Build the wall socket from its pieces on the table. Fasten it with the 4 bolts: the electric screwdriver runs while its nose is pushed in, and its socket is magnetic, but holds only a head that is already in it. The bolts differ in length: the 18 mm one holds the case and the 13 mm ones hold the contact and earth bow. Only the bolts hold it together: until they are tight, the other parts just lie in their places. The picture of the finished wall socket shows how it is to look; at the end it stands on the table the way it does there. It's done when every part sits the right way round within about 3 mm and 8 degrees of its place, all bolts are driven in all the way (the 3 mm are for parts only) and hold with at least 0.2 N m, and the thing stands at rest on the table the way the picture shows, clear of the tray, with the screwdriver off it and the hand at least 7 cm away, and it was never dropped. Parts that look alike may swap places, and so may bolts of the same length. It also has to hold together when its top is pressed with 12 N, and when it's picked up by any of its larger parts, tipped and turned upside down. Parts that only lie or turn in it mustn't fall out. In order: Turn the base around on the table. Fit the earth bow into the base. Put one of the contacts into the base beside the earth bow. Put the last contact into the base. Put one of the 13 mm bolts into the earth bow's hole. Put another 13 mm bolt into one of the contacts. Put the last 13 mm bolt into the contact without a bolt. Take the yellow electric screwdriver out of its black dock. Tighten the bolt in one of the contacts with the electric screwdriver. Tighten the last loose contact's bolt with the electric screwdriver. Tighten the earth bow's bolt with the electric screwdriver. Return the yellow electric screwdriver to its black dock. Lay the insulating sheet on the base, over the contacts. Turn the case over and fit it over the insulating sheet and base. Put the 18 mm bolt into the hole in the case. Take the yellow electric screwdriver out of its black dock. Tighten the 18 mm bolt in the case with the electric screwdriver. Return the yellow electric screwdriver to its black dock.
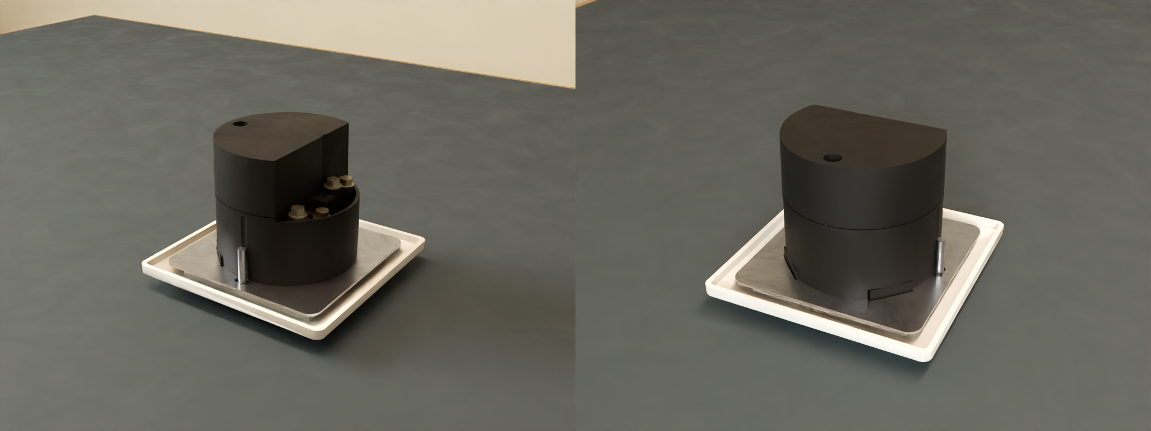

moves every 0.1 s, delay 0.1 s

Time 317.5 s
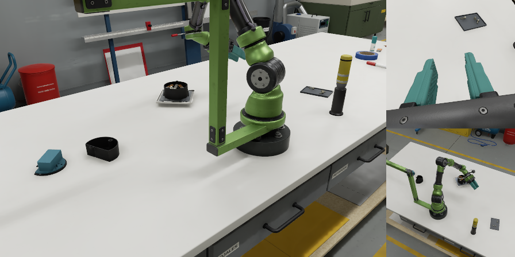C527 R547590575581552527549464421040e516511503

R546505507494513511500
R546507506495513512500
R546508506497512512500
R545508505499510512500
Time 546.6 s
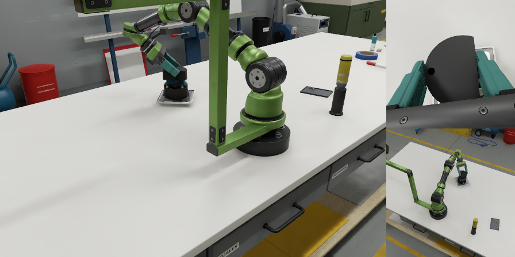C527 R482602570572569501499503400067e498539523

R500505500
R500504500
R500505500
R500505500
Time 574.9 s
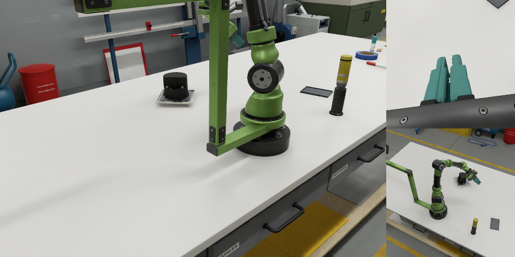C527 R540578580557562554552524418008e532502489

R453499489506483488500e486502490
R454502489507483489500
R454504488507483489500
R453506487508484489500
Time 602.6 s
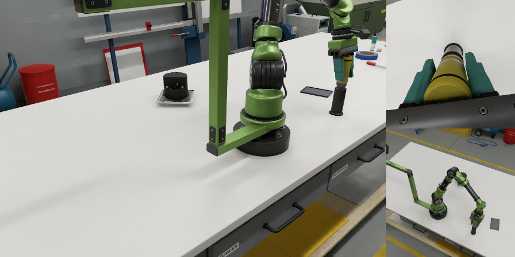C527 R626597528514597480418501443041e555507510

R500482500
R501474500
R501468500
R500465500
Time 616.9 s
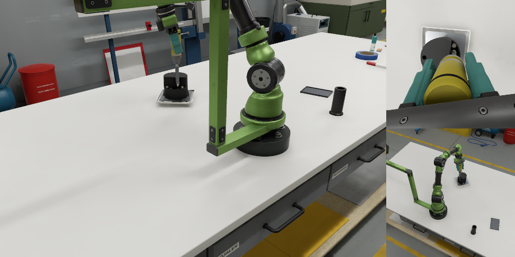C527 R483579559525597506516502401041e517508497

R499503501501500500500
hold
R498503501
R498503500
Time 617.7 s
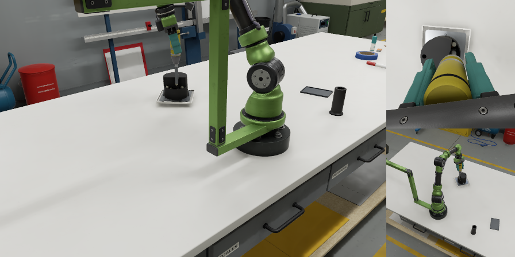C527 R483579559524597507516503401041e517508497

hold
hold
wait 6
R501504501499500499500
R502504502499500500500
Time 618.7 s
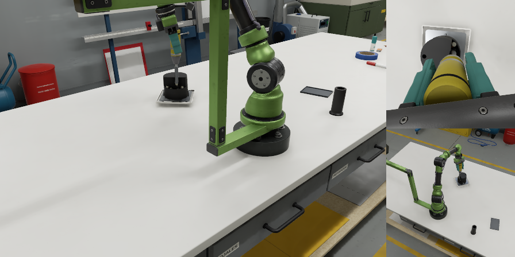C527 R483579559524597507516503401041e517508497

R502504502499500500500
hold
hold
R500503500
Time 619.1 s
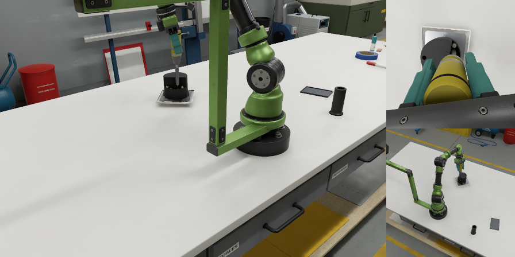C527 R483580560524597505516501401041e516509498

hold
R500503500
hold
hold
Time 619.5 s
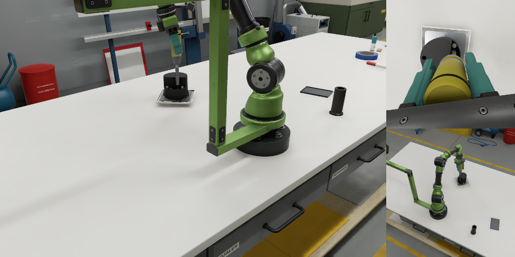C527 R483580560524597505516501401041e516509498

R499504500
hold
R500503500
R500503500
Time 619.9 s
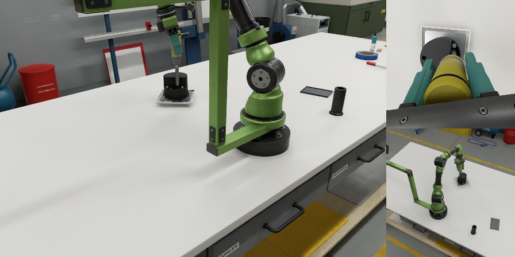C527 R483580560524597505516501401041e516509498

hold
hold
hold
R500504500
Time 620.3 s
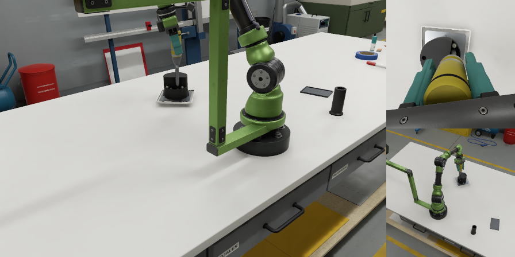C527 R483581560524597505516501401041e516509498

R500504500500500500500
hold
hold
R500503500
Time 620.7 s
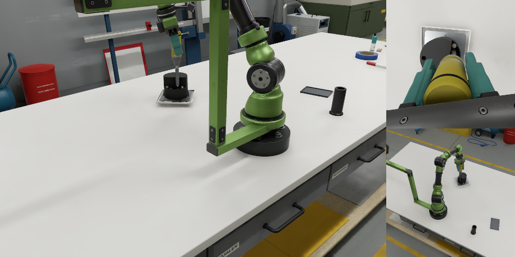C527 R483581560524597505516501401041e516509498

R500504500
hold
hold
hold
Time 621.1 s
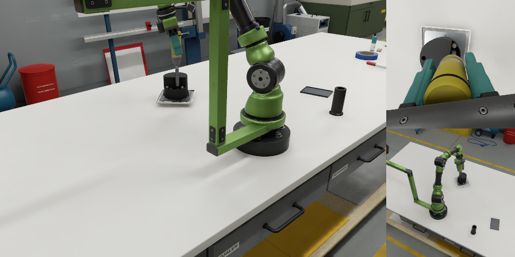C527 R483581560524597505516501401041e516509498

R500504500
hold
hold
hold
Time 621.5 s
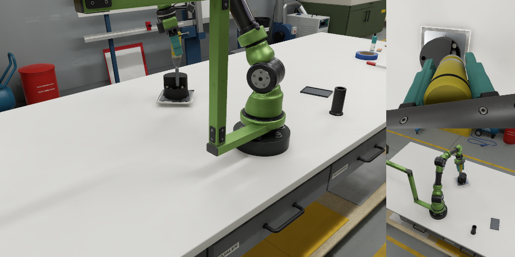C527 R483581560524597505516501401041e516509498

hold
R500504500
hold
hold
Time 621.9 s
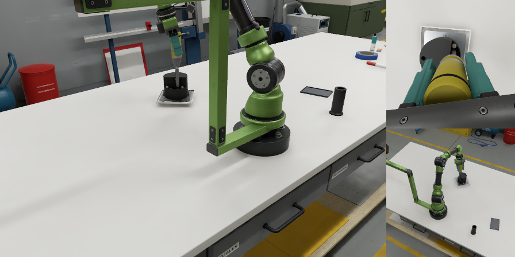C527 R483582560524597505516501401041e516509498

hold
hold
hold
hold
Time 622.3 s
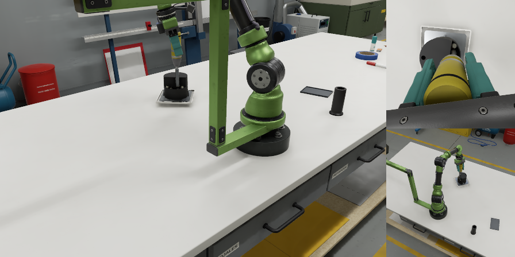C527 R483582560524597505517501402041e516509498

hold
hold
hold
hold
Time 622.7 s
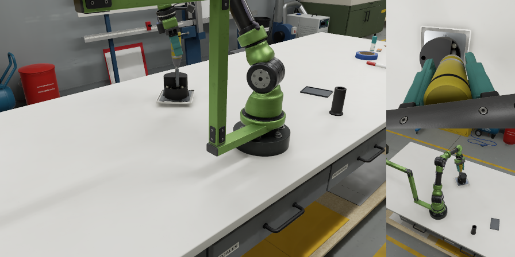C527 R483582560524597505516501401041e516509498

hold
hold
hold
hold
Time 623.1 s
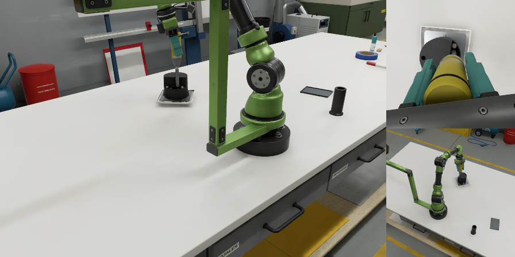C527 R483582560524597505516501401041e516509498

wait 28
R500502500
R500501500
R500499500
R500497500
R500493500
R500488499
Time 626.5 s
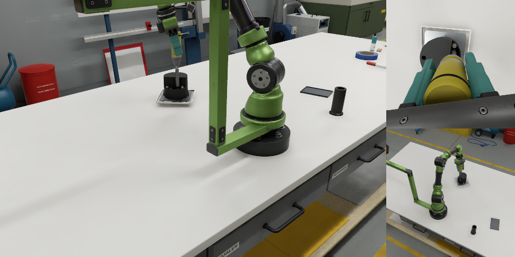C527 R483581560524597505516501401041e516509498

R500484498501500500500
R502482498501501501500
R507481498499503502500
R516483499495506505500
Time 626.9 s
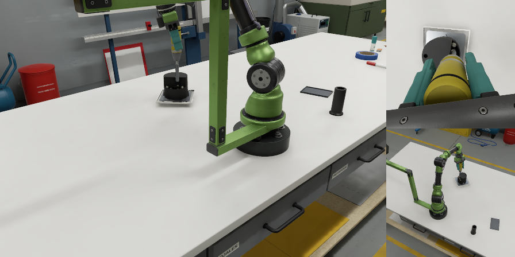C527 R484575559523597506516502401041e518508497

R526487501491510508500
R537492502487514511500
R543495502485515512500
R544497501485515511500
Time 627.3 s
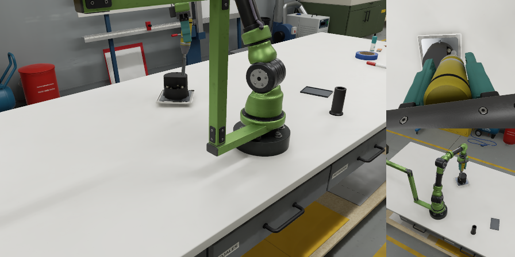C527 R495570559512599491502490401041e525505498

R544498500485515509500
R544499499486515508500
R545499498486514506500e508503513
R546498497487513505500
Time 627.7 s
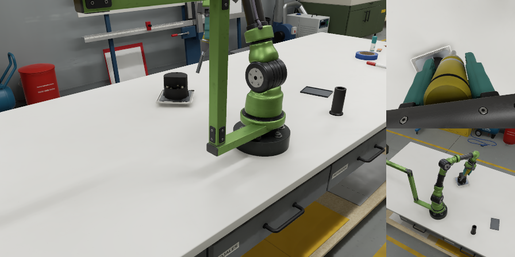C527 R514569560492595468483467407041e532505502

R546498496488513503500
R548499494489512501500
R549499493491511500500
R550499492492510498500
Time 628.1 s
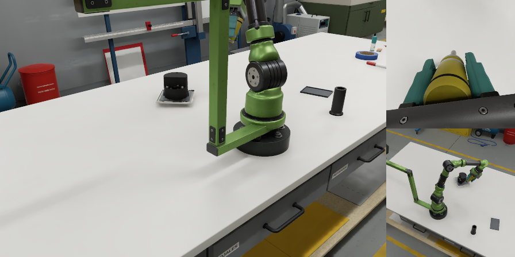C527 R534569558480587454468450420041e536506508

R549499490494509496500
R549499489496508495500
R549499488497508494500
R548499487499507492500
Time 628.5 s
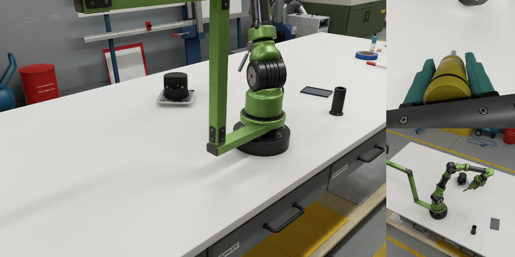C527 R556569553477583450455445430041e543507511

R547499486501507491500
R547499485502507491500e506498497
R547499484503506490500
R547499483504505489500
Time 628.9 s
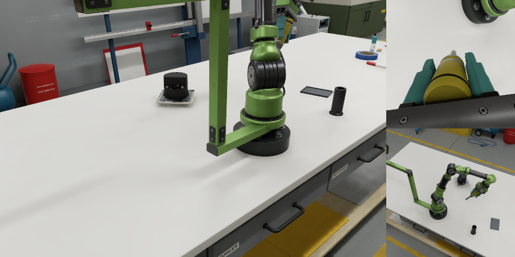C527 R577569547481586453441452436041e547506510

R547498483505505489500
R547499483506505488500
R547499482508505488500
R547499481509505488500
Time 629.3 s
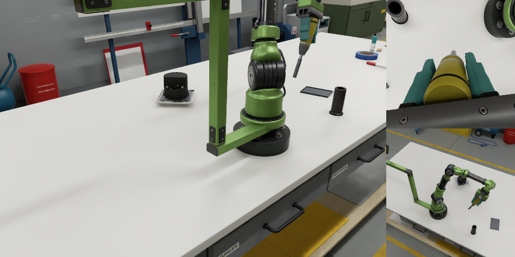C527 R597569540493592460429468438041e550505506

R546499481509505487500
R543499482509505488500
R536501485508505490500
R528506488507503492500
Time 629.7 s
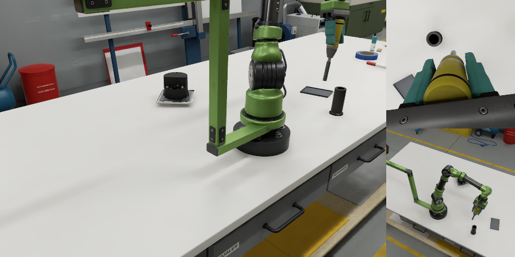C527 R617569532507596473420489441041e553503500

R519512492505502495500
R509518497502501497500
R503524500
R500528501
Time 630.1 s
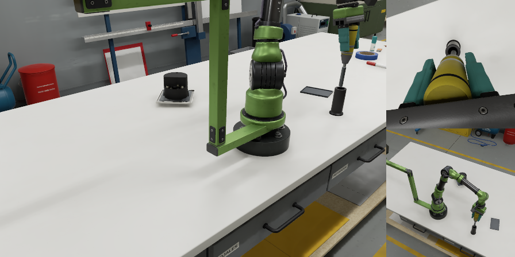C527 R626574528514597480417500444041e554502498

R500530500
R500530500
R500527500
R500522500
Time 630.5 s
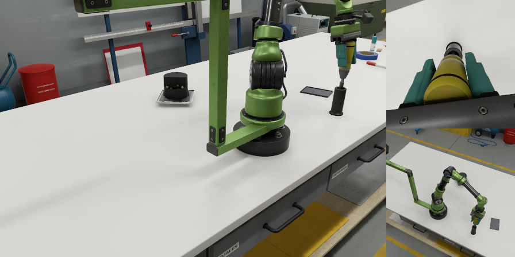C527 R626587528514597480417501444041e555504504

R500516500
R500509500
R499504500
hold
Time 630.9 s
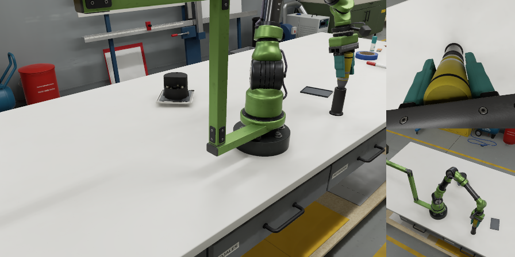C527 R626595528515597480418501443041e556506507

hold
hold
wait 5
R500501500
R500502500
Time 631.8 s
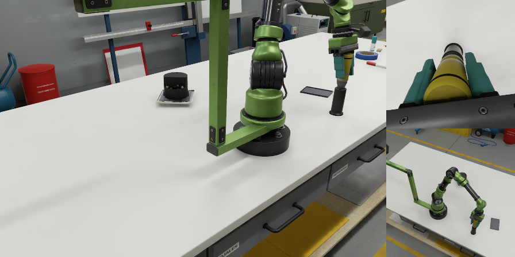C527 R626596528515597480418501443041e556506507

R500503500
R500503500
R500503500
R500503500e499502505
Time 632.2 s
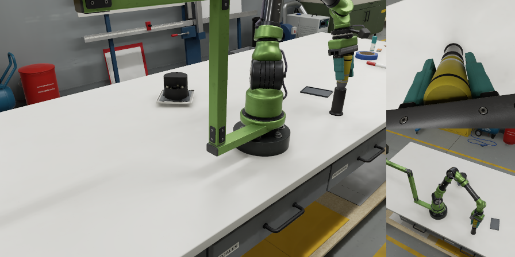C527 R626597528515597480418501443041e556506508

R500499500
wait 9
R500500500500500500517
hold
hold
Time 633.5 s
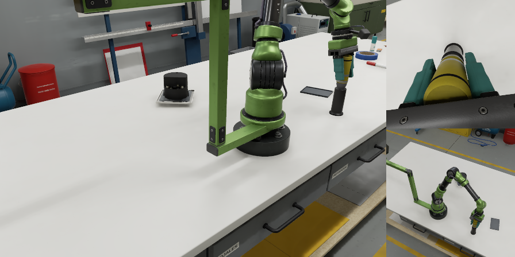C527 R626597528514597480418501443041e556506509

hold
hold
hold
hold
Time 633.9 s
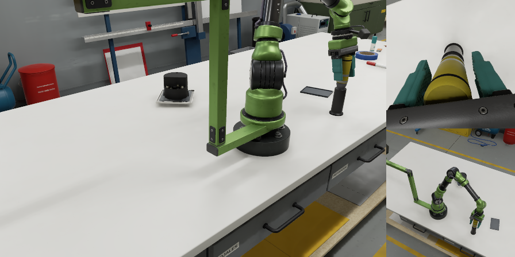C527 R626597528515597480418501443058e556506509

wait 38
R500498500
R500494500
R499488501
R498482503
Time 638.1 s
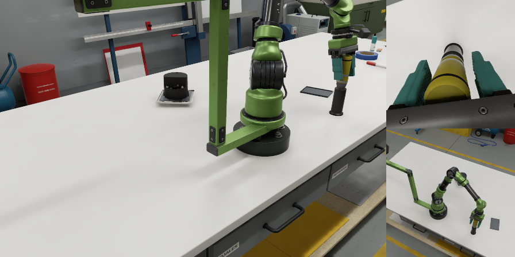C527 R626596528514597480418501443058e556506508

R498476504
R498471503
R498472503
R498475503
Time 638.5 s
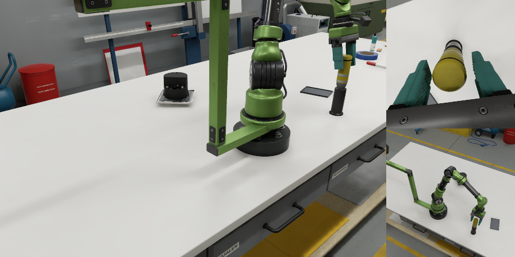C527 R625586529515597480418501443058e554504503

R499482502
R499489501
R499495500
R500498500
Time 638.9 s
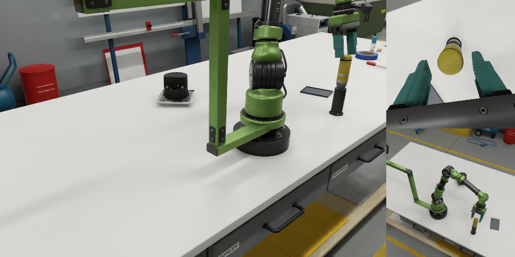C527 R625578530515597480418501443058e554503500

hold
hold
hold
hold
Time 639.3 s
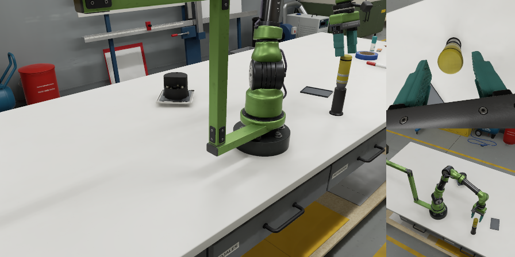C527 R625577530515597480418501443058e554503500

hold
hold
hold
hold
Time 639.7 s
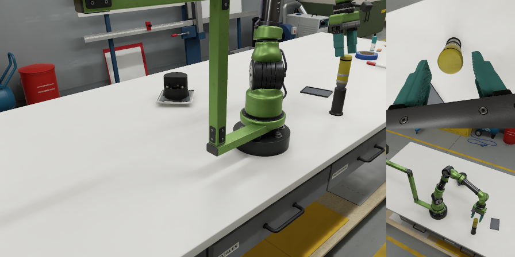C527 R625577530515597480418501443058e554503500

done
